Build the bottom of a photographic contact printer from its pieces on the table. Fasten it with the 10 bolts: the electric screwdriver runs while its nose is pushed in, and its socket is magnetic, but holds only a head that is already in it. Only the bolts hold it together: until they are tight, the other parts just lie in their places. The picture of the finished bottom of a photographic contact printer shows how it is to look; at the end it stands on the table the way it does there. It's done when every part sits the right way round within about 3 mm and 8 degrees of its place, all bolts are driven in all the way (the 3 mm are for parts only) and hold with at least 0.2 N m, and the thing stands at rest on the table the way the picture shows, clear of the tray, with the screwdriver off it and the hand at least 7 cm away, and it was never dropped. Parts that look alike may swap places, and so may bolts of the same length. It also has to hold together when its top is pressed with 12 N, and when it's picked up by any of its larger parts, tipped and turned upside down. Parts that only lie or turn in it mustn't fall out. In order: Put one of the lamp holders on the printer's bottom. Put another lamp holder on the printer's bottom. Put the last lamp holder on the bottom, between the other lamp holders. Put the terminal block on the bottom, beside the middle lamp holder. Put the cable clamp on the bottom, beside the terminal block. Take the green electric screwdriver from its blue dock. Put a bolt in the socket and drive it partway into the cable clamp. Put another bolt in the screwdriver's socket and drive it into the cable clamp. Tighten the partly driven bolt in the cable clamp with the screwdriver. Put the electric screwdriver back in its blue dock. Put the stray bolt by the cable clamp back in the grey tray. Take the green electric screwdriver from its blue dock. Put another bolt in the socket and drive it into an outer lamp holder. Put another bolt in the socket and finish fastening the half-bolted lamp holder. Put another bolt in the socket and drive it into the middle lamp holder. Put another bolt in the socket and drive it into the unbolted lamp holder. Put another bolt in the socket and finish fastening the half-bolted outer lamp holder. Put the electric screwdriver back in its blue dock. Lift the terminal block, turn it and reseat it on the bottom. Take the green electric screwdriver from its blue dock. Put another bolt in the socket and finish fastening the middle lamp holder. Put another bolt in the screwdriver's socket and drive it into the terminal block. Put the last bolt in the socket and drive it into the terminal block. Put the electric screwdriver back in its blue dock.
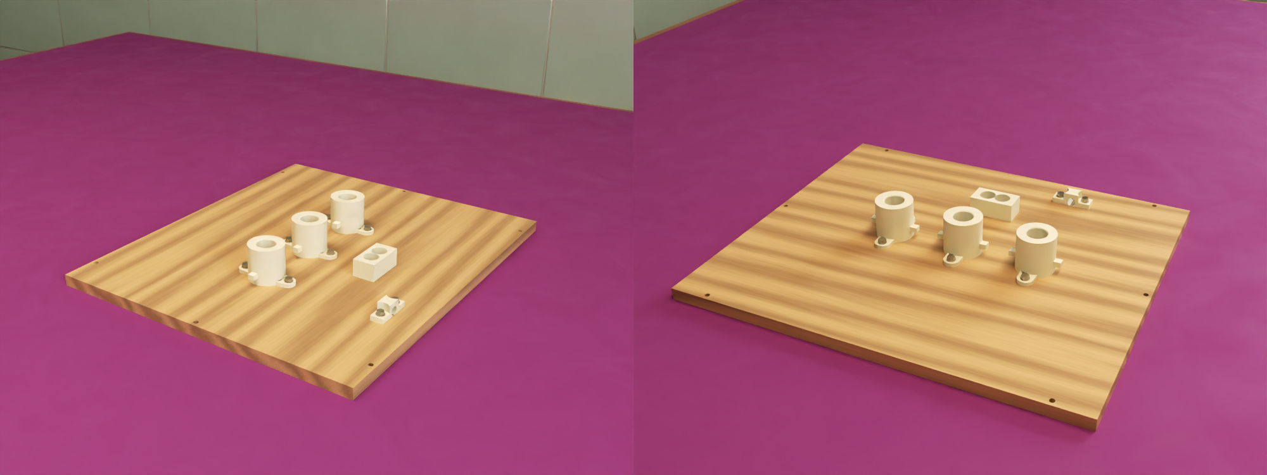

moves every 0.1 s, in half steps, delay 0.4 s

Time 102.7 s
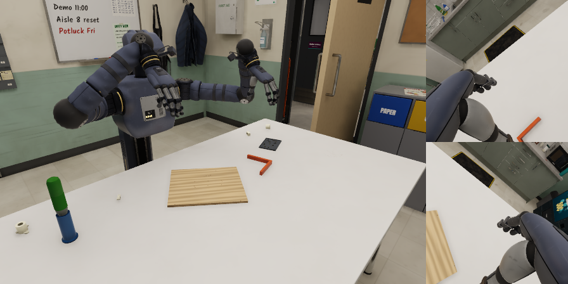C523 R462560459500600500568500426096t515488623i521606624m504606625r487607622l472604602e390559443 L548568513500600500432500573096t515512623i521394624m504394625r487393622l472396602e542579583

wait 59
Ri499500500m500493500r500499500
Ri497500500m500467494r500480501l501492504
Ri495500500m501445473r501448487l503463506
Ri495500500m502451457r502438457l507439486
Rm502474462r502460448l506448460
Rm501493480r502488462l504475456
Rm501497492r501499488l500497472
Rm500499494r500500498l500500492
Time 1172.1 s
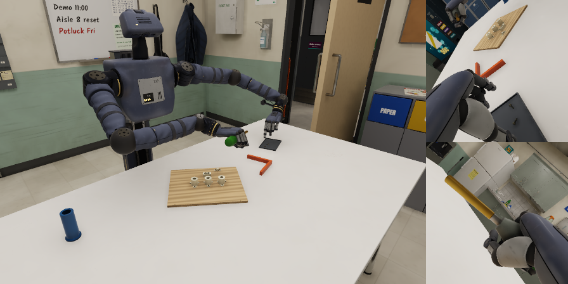C523 R531615489550581469581444485000t536563603i519534572m506533572r491528569l479528568e420591462 L578639589489598483552520583063t516506625i515399625m506457574r490460566l478461559e532568642

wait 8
Rm499509483
hold
hold
hold
hold
hold
L504496500500496500500t499486502i500508502
R498496501498502501500 L513492500498488501500t499483500i500511502
R497496504 L527484500499476503500t500485497i500512501
R497498504m500509483 L543476500500464504500t500489490i500511494
L555466498498450505500t501489484i500510490
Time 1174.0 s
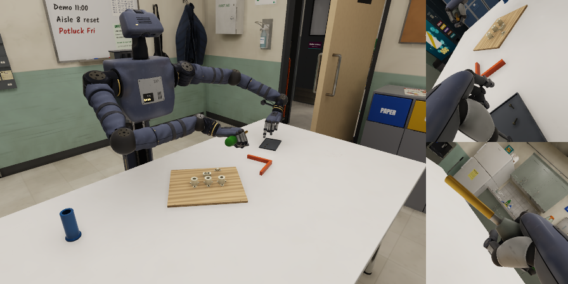C523 R531615489550581469581444485000t536563603i519534572m505533572r491528569l479528568e420591462 L578639589489598483552520583071t516512623i515394624m506457574r490460566l478462559e532568642

L565460495498440505500t501490486i501512483
L566460497499436507500t501488492i501510488
L564460498498434505500t501490497i502510493
L555466501498432505500t501489499i501510498
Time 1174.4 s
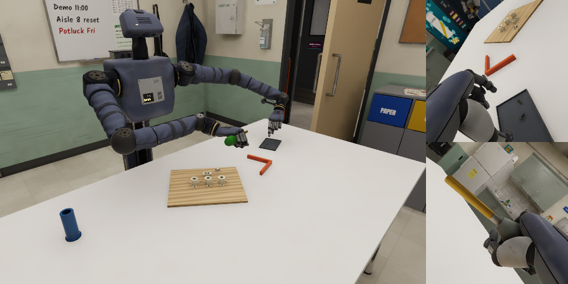C523 R531615489550580468581444485000t536563603i519534572m505533572r491528569l479528568e420591462 L584636589490598481538521590044t515492620i515410624m506457574r490460566l478462559e532567642

L539476502498432505500i502512500
L522484502498432505500i501511500
L506492503499432507500t500497500i500505500
L497496504499440507500t500495500i500504500
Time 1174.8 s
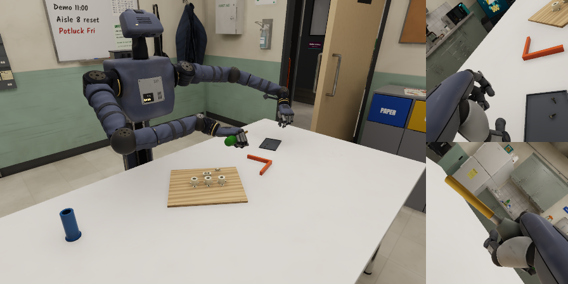C523 R531615489550580468581444485000t536563603i519534572m505533572r491528569l479528568e420591462 L598628588495597477493523597022t517478607i516425608m506457574r490460566l478462559e530564645

L495498503497450504500t500500499i501506498m500500499r500500499
L496498500499458503500t501491495i503515492m500500497r500500497l501499498
L496500500500462504500t502482490i504520487m500500497l501499497
L496500500499466503500t502483491i503514491m500500497r500500497
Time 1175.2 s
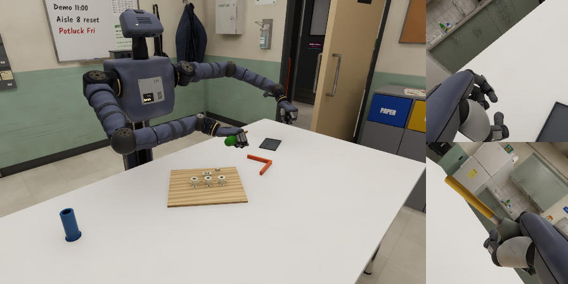C523 R531615489550580468581444485000t536563603i519534572m505533572r491528569l479528568e420591462 L604624589502597476446521581008t517470606i518438608m506457574r490460566l478462559e525556653

Rr499511479 L494500501497470504500t500504504i498490506m500500502r500500502l500500502
L494498501497472504500r500500502l500500502
L496498500500472504500i498491504
L491502500500470504500m500499502r500500501l500500501
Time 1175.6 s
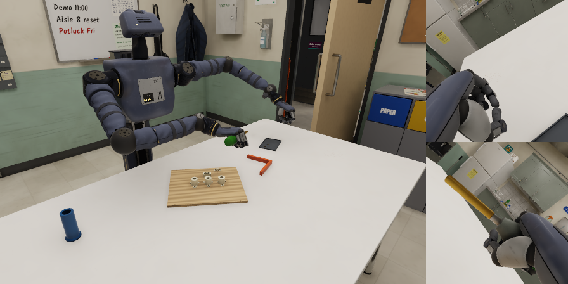C523 R531615489550580468581444485000t536563603i519534572m505533572r491528569l479528568e420591462 L604624589507597477422520559000t518462603i520450602m506457571r490460564l479461557e522551656

L486508503499464503500
L481510503499460503500m500500501
L477512503500458504500
L457528504499448507500
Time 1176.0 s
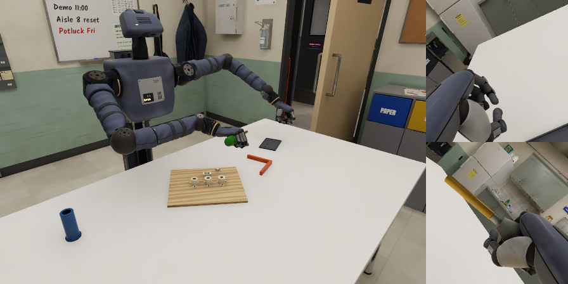C523 R531615489550580468581444485000t536563603i519534572m506533572r491528569l479528568e420591462 L602624589509597478411518541001t518465606i518441608m506457573r490460565l479461559e521547656

L439542505499438507500
L427550506498434505500
L421552507499434507500
L425548507499440507500
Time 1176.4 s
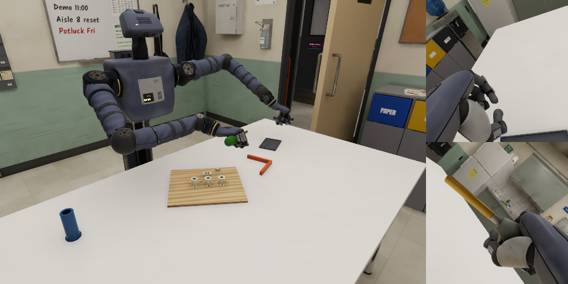C523 R531615489550580468581444485000t536563603i519534572m506533572r491528569l479528568e420591462 L599626590512597481402515515003t518466607i518440608m506457575r490460566l479461559e521548657

L436542506499450507500
Rr499511480 L453532504501462506500
L467522501500474504500
L482512500
